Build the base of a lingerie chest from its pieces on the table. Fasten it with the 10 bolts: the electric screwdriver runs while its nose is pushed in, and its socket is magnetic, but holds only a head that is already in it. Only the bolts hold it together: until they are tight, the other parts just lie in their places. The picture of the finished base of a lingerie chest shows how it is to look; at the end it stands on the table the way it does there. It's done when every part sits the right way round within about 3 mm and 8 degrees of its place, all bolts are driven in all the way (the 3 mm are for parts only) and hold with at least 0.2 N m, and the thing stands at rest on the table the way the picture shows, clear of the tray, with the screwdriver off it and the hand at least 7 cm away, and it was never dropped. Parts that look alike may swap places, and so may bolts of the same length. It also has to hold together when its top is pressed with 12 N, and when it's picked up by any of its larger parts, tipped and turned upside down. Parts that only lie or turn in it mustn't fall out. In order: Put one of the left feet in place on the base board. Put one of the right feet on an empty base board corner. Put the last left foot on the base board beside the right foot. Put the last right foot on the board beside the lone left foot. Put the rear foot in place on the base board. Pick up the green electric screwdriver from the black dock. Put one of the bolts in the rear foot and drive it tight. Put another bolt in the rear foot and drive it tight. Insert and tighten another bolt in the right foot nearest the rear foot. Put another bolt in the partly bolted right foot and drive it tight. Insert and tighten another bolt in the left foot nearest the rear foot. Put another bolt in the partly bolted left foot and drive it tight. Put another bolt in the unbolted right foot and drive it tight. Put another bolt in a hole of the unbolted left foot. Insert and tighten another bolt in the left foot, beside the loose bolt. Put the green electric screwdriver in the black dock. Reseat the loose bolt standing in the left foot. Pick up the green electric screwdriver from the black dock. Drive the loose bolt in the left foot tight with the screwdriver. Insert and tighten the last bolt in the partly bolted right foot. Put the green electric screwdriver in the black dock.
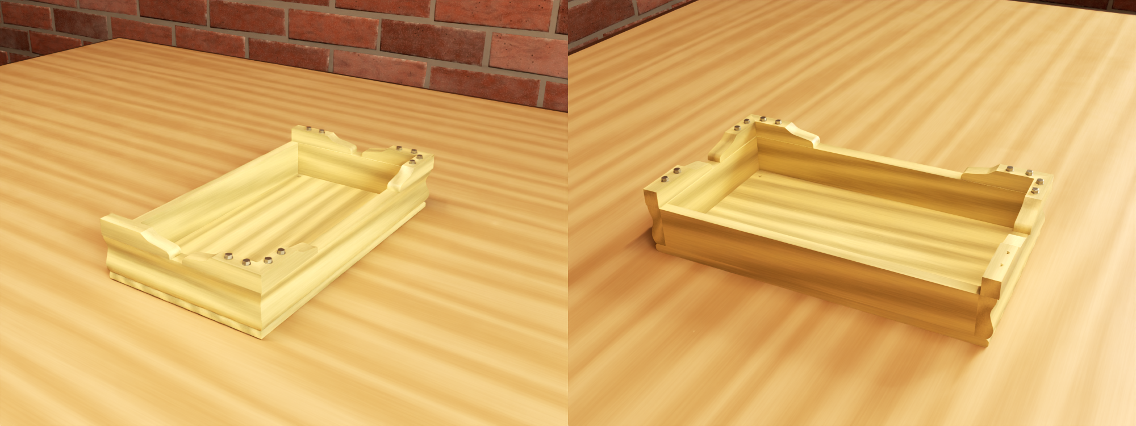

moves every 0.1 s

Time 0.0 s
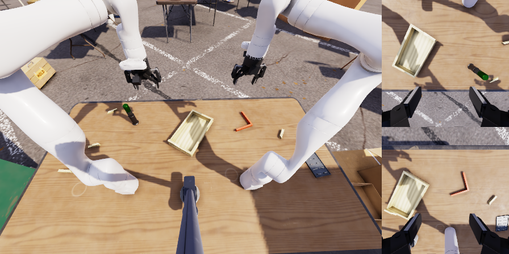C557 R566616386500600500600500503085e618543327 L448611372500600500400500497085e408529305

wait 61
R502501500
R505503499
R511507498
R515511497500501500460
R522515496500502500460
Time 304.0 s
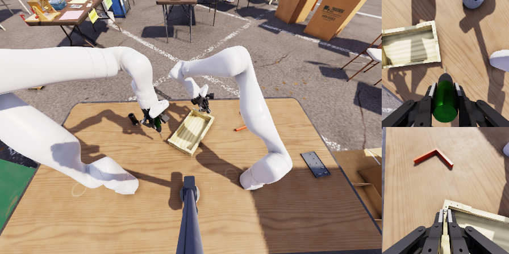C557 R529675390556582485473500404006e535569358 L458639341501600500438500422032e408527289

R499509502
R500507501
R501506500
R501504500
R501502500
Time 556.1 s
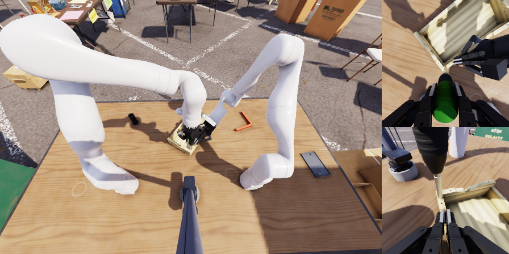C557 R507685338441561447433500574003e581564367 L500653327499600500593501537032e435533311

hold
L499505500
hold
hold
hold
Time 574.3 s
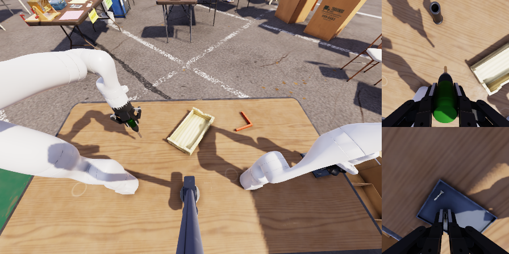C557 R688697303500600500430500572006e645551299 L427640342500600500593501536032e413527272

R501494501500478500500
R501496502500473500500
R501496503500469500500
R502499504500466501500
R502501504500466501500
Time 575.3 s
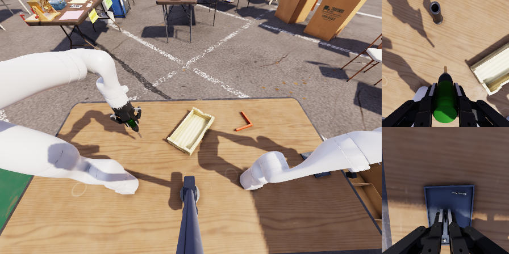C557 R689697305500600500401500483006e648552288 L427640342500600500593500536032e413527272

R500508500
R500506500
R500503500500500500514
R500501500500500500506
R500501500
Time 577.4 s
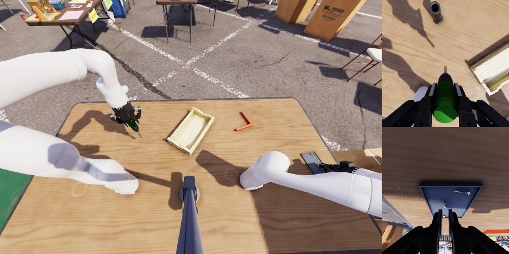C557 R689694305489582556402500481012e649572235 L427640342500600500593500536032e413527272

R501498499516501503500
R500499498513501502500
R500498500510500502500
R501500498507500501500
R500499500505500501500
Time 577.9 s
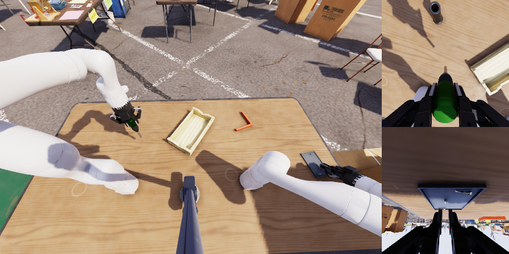C557 R689693304487567573402500482012e648586220 L427640342500600500593500536032e413527272

R500500499504500501500
hold
hold
R500500500501500500500
hold
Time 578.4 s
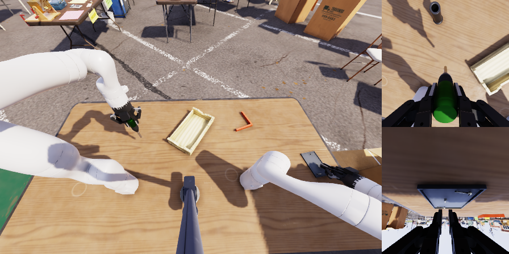C557 R689693304486564575402500482012e648589218 L427640342500600500593501536032e413527272

hold
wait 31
R500501500
R500503500
R500505500
R500507501
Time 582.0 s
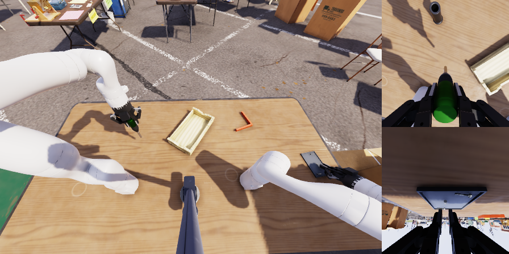C557 R689694303486564575402500482012e648590218 L427640342500600500593500536032e413527272

R500508501
R500508501
R500506500500499500500
R500504500
R500503500
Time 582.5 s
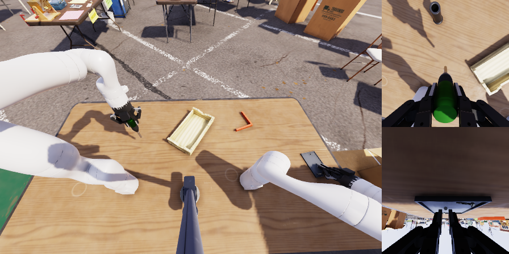C557 R690698304486564575402500481012e649593218 L427640342500600500593500536032e413527272

R499503500
hold
R499501500
R500501500500500500494
R500500499500500500494
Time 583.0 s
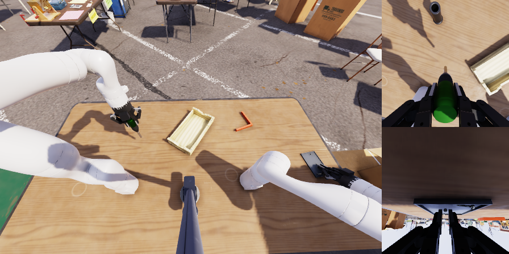C557 R689698304486564575402500481012e650593218 L427640342500600500593500536032e413527272

R500500499500500500494
R500501500500500500494
hold
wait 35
R500500501
R500498502
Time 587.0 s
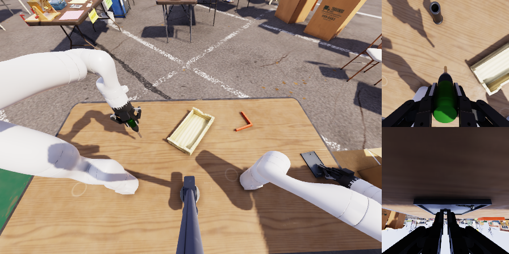C557 R689698304486564575402500481006e649593217 L427640342500600500593500536032e413527272

R499493505
R498486507
R495481510
R487478513499500500500
R477477517498500500500
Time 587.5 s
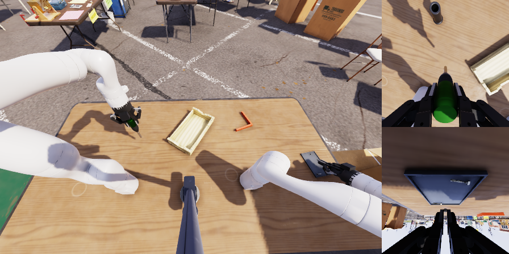C557 R685690309485565575402500481006e647586220 L427640342499600500593501536032e413527272

R467476521496501500500
R460478523493501500500
R456481524491501500500
R456484523489500500500
R455486522489500501500
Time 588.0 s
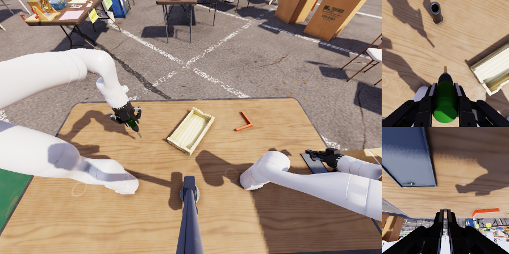C557 R664680321486576564402497482006e638563231 L427640342499600500593501536032e413527272

R455485522488500500500
R455486521488501500500
R455486522488501500500
R455487521488501500500
R455486521488501500500
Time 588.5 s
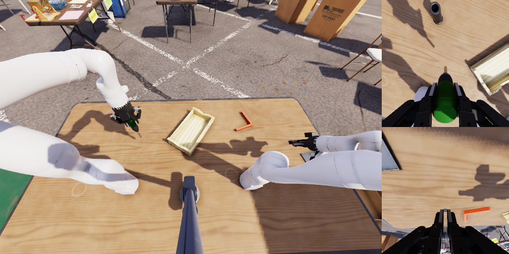C557 R640673333487588546401493485006e623540257 L427640342499600500593501536032e413527272

R455486521489501500500
R457486521489500500500
R462487518490500501500
R467488516491500501500
R469490514492500500500
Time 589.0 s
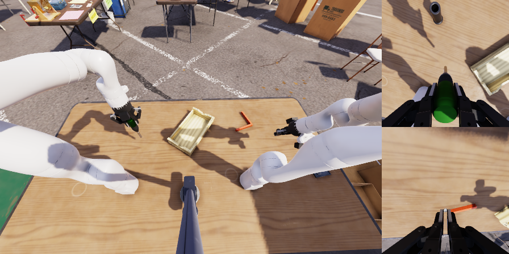C557 R620666342487595529401490488006e601529280 L427640342499600500593501536032e413527272

R470491513493501500500
R471492512493501500500e476496514
R471493511493500500500
R470494509493500500500e486499509
R469495507493500500500
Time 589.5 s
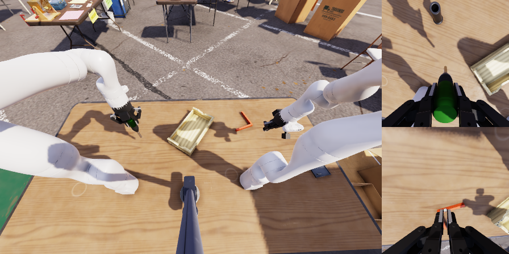C557 R604662348488598516401490491006e589527286 L427640342499600500593501536032e413527272

R469495507493501500500
R466496505492501500500e498500508
R464498502491500500500
R462499501491500500500e500500513
R460500499491501500500
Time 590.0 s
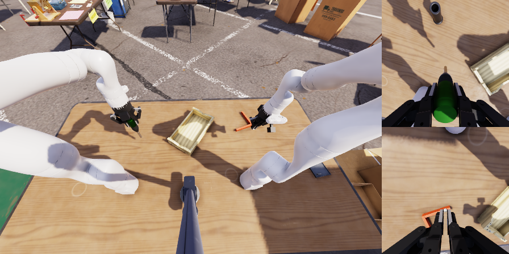C557 R587661349489599502401489494006e587527291 L427640342499600500593501536032e413527272

R458501497491501500500e500501519
R456502494490500500500
R456504491490501500500
R454505490490501500500
R452506488489501499500
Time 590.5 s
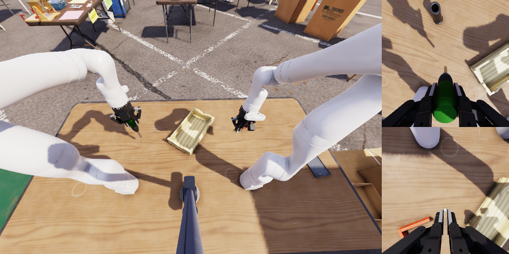C557 R563662346490598484401489498006e589528303 L427640342499600500593501536032e413527272

R451506487488500499500
R450506487488500500500
R449506488488501500500
R449506489488502499500
R449506489488501499500
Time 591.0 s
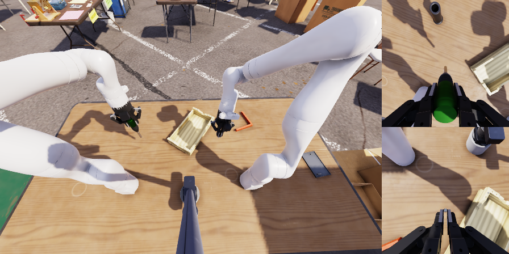C557 R536665339492593463400492502006e584535327 L427640342499600500593501536032e413527272

R450506489488501499500
R449507488488501499500
R449508487489501499500
R451509487490501500500
R455509489493501500500
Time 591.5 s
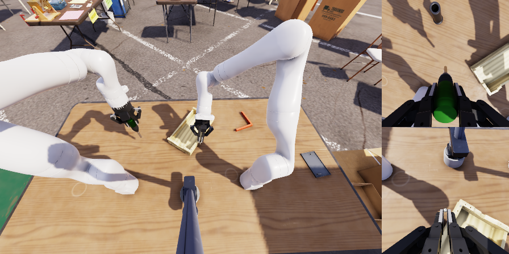C557 R510669333493584446400494504006e568547348 L427640342499600500593501536032e413527272

R461509491495501500500
R469509492
R476511495
R483511497500500501500
R490512498
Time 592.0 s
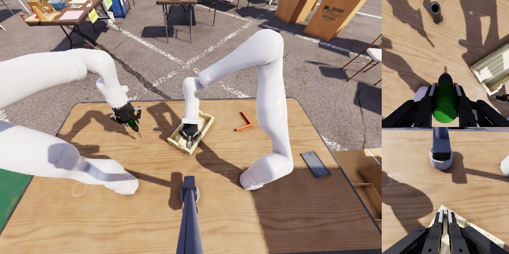C557 R497675330493582443400495505006e556555355 L427640342500600500593501536032e413527272

R495510499
R499508500
R500506500
R500505500
R500503500
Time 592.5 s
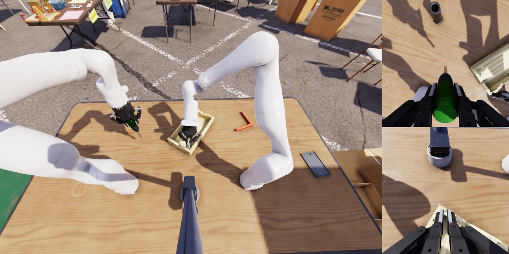C557 R496679330493582443400494505006e554558356 L427640342500600500593500536032e413527272

hold
R501501500
hold
hold
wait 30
R500501500
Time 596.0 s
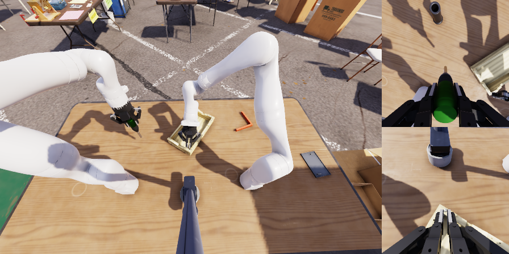C557 R496679330493582443400494505006e554558357 L427640342500600500593501536032e413527272

R500502500
R500502500
R500502500
hold
R500502500
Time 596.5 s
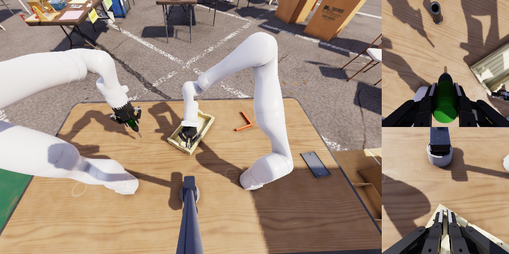C557 R496680330493582443400494505006e554558357 L427640342500600500593501536032e413527272

hold
R500501500
R500501500
hold
R500501500
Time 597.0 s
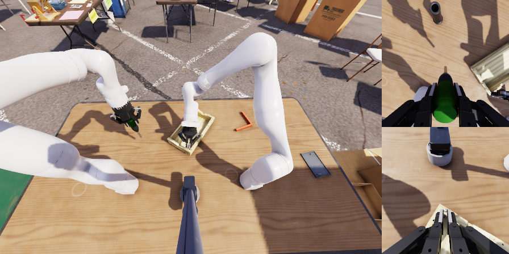C557 R496681330493582443400494505006e554559357 L427640342500600500593501536032e413527272

R500501500
R500502500
hold
R500501500
R500501500
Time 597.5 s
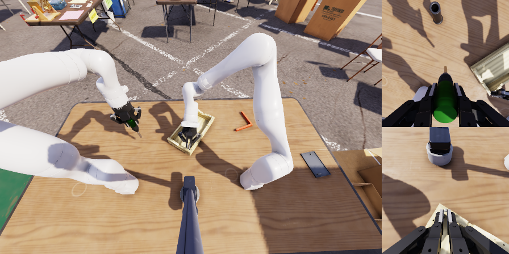C557 R496681330493582443400494505006e554559358 L427640342500600500593501536032e413527272

hold
R500501500
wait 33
R500502500
R500503500
hold
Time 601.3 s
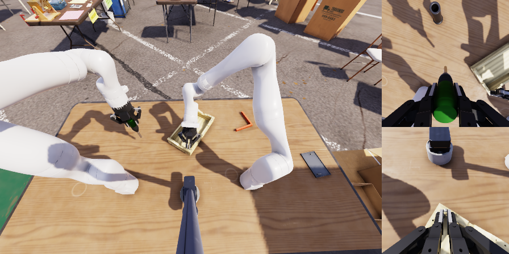C557 R496682330493582443400494505006e553560358 L427640342500600500593501536032e413527272

R500501500500500500514
R500501500500500500506
hold
hold
hold
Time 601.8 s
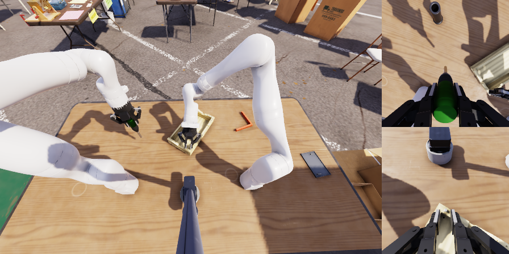C557 R496683330493582443400494505020e553560358 L427640342500600500593501536032e413527272

hold
hold
hold
R500499500e503500502 L502499499
R500496501 L504499497
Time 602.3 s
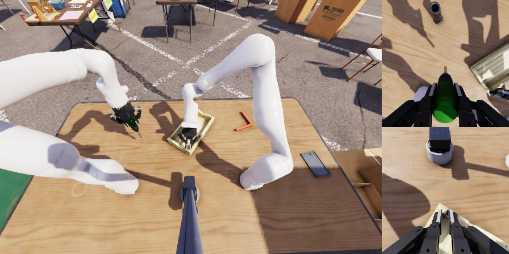C557 R496682330493582443400494505012e554560359 L427640342500600500593500537032e413527272

R500491504 L507499494
R500485506 L511499491500499500500
R497483507499497499495 L517498487500497500500
R491483506496492498500 L522498483500495500500
R485488504493488496500 L527498479500494500500
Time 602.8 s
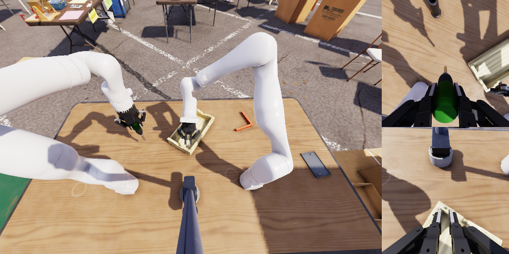C557 R495676332495581442400495502012e553560358 L433639337500600500592501539032e412527268

R481496502492486496500 L531497477500492500500
R481503500492487496500 L534497477500491500500
R485507499493490497500 L535497479499491499500
R489509499495492498500 L535497482499491499500
R493511499497495499500 L535497486500492499500
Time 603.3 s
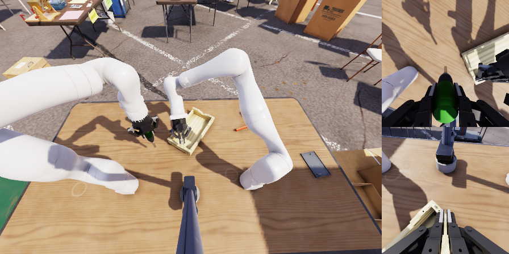C557 R486676334513573433402500481005e538575364 L452638325499600500584501554032e411528265

R496511499 L535497489500492499500
R498512500 L535497491499492500500
R499511500 L535497495499492500500
R500511500 L535498499500493500500
R501510500 L536498503500492499500
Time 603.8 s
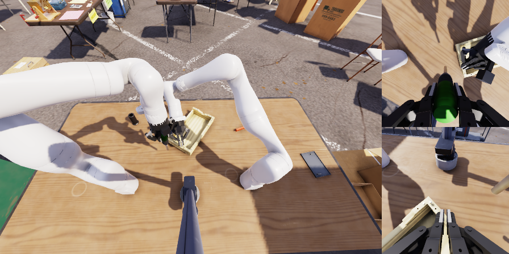C557 R485681333514572432402500479005e535579365 L470637321499600500575501566032e412527278

R500508500499500500500 L538498507500492499500
R500506501 L538499510500492499500e519503540
R500505501500500500500 L537503510500492500500
R500504500 L534506509500493500500
R500503499 L528511507500495499500
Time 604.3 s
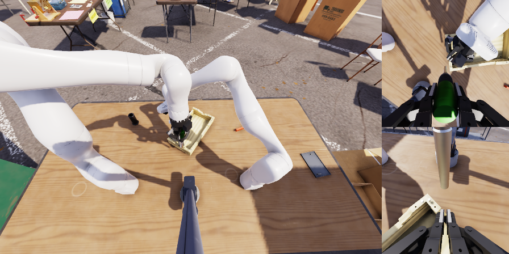C557 R485685333515572432402500479005e534582367 L489638325499600499565501576032e422528299

R500502500 L521514505500497499500
R500502500 L512515503
R500503500 L505514502
L501512501
L500508500
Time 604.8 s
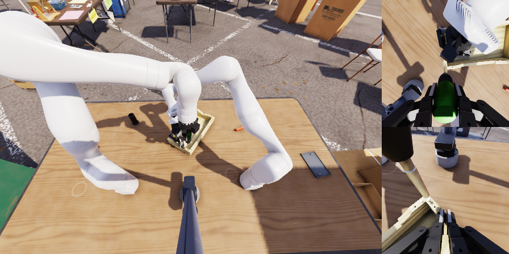C557 R485685333515572432402500479005e534582367 L495646327499600499563501578032e428531307

L500505500
L499504500
L499503500
L500501500
L500500500
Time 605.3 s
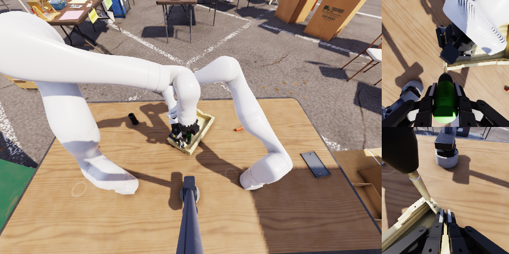C557 R485685333515572432402500479005e534582367 L495648327500600499563501578032e429531308

L500500500
hold
hold
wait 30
L500501500
L501502500
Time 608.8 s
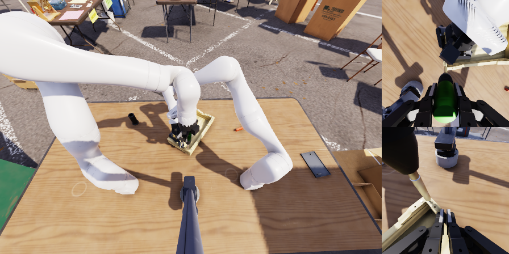C557 R485685333515572432402500479005e534582367 L495649327500600499563501578032e429531308

L501502500
L500502499
L500502499
L500502500
L501502501
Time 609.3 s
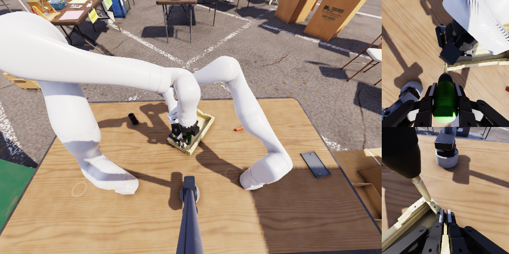C557 R485685333515572432402500479005e534582367 L495650327500600499563501578032e430531309

L500502500
L500503500
L499504500
L499505499
L499506499
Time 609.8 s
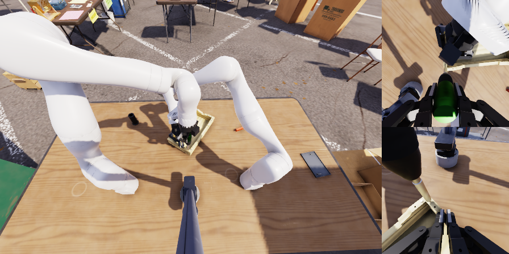C557 R485685333515572432402500479005e534582367 L495651327499600499563501578032e430531309

hold
L501505500
L501505500
L502505500
L501505501
